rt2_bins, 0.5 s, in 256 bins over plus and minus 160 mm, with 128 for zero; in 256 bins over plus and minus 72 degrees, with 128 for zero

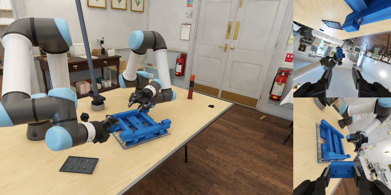R 534 -268 191, -25 90 -35, 33 42 85, 50. L 486 -77 211, 29 -94 -17, 89 33 -32, 49. Camera 1106 -685 624, -62 69 -38, 73 68 4

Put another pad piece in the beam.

0 113 204 136 154 125 140 131 128 128 128 128 128 128 110
